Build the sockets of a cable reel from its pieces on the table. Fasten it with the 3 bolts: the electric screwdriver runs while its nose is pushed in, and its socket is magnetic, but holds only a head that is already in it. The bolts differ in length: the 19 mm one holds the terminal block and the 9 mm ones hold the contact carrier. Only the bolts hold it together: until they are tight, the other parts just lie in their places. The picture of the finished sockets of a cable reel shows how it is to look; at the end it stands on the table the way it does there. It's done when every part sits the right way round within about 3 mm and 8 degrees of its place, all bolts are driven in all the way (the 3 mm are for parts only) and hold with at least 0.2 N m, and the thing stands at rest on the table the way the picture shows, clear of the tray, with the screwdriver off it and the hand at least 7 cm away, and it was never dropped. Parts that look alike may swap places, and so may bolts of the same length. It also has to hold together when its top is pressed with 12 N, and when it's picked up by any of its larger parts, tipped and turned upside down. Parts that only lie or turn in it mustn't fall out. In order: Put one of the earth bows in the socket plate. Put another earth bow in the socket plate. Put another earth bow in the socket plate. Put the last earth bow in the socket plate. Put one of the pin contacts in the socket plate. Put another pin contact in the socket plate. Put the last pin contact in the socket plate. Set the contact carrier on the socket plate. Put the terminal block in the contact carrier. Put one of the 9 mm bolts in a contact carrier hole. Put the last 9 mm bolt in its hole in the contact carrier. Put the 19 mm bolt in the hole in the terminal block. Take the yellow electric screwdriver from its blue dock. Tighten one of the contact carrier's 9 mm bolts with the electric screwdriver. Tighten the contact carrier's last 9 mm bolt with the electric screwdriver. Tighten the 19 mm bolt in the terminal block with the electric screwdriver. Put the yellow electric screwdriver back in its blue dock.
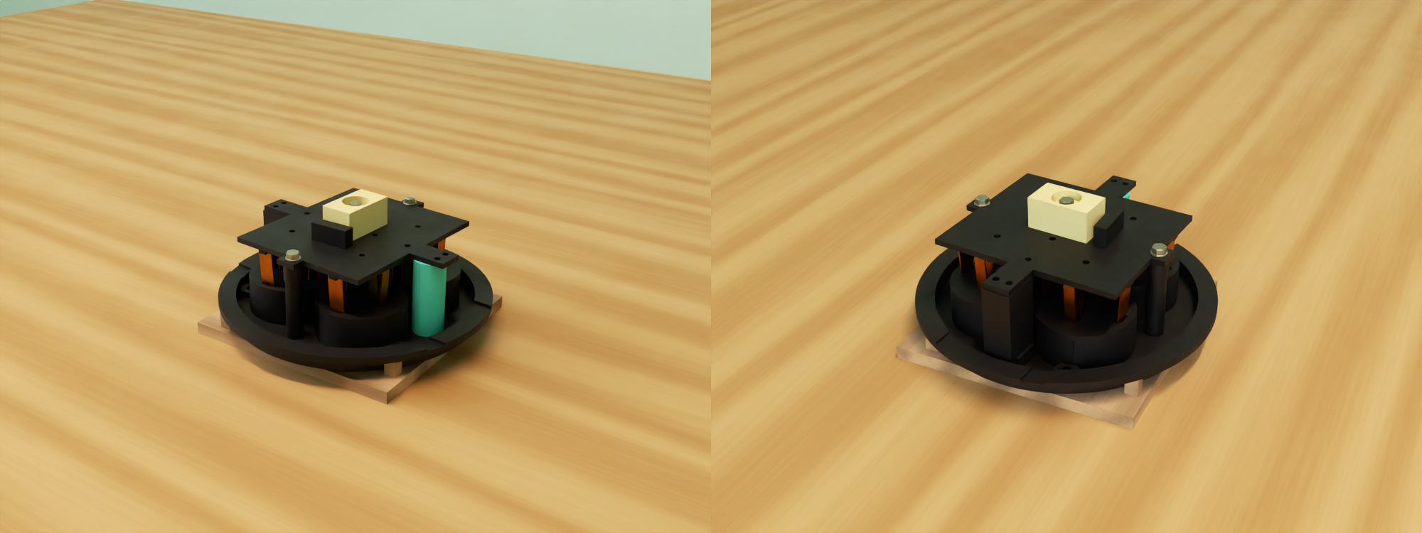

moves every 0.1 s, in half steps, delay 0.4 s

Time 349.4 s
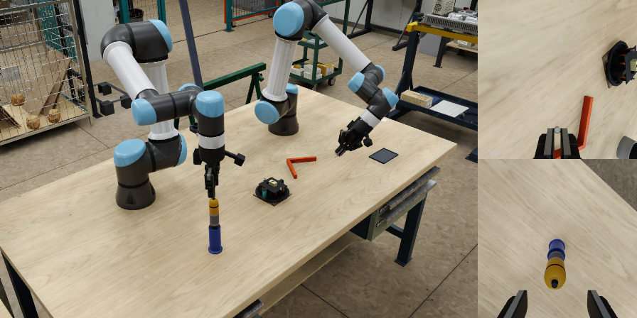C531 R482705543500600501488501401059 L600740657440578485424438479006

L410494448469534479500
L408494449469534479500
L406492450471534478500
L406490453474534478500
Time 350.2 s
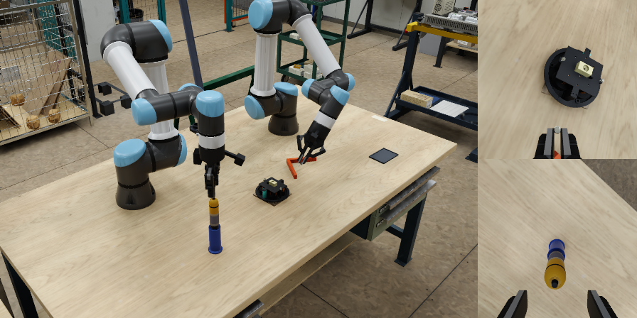C531 R482705543500600501488501401059 L560737635455586476416470546006

L468538481491512492500
L491534492
R502500499 L502522496497500499500
hold
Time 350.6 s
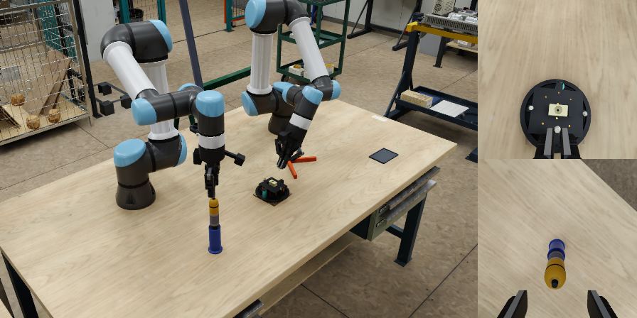C531 R482705543500600501488501401059 L540736626463588471429493570006

hold
hold
hold
hold
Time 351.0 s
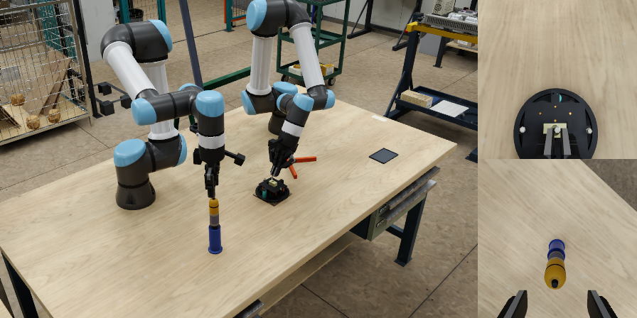C531 R482705543500600501488501401059 L536743623465588469433499574006

hold
L500504500
L500512500
L502516499502502499500
L502512499
hold
L500502500
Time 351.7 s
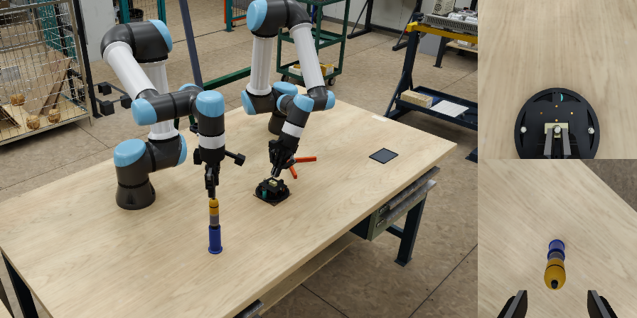C531 R482705543500600501488501401059 L536743623465588469433499574006

hold
hold
hold
hold
